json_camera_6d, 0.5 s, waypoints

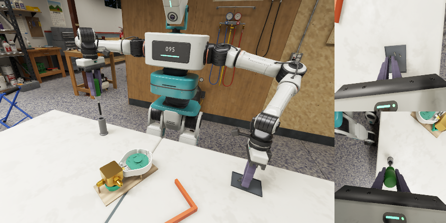R -357 -98 786, -4 89 46, -34 42 -84, 34. L 310 280 614, -9 93 35, 36 -30 88, 9. Base. Camera 540, 4 -89 -45
{"right": {"position": [-0.357, -0.098, 0.786], "rotation": [0.941, 0.187, -0.283, -0.337, 0.419, -0.843], "gripper": 0.034}, "left": {"position": [0.310, 0.280, 0.614], "rotation": [-0.926, -0.212, 0.311, 0.365, -0.299, 0.882], "gripper": 0.009}, "base": [0.000, 0.000, 0.000]}

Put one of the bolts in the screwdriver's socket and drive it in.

{"right": {"position": [-0.357, -0.099, 0.786], "rotation": [0.940, 0.187, -0.286, -0.339, 0.419, -0.842], "gripper": 0.000}, "left": {"position": [0.308, 0.288, 0.618], "rotation": [-0.926, -0.212, 0.313, 0.366, -0.298, 0.882], "gripper": 0.010}, "base": [0.000, 0.000, 0.000]}
